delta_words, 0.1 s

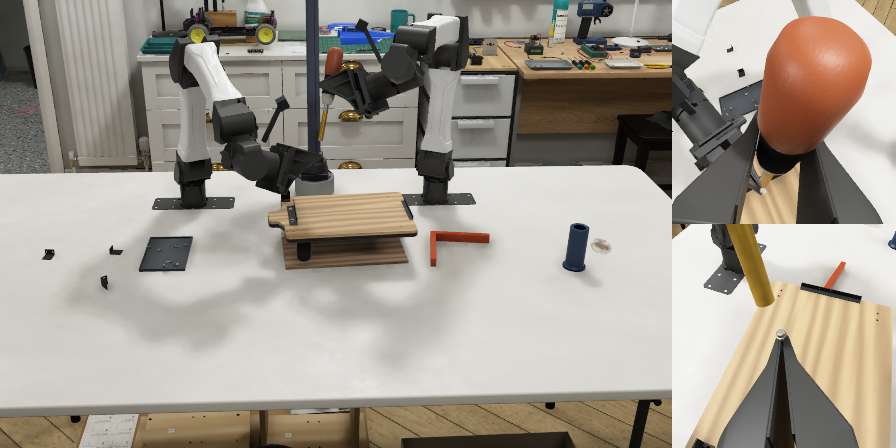R -40 623 1584, 84 39 37, 47 -21 -86, 2. L -18 486 1648, -90 40 15, 33 41 85, 30. Camera 835, 0 44 90, 100 0 0

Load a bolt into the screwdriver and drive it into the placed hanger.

R right 0 tipaway 0 close 2 L down 2 near 1 tipright 1 close 10
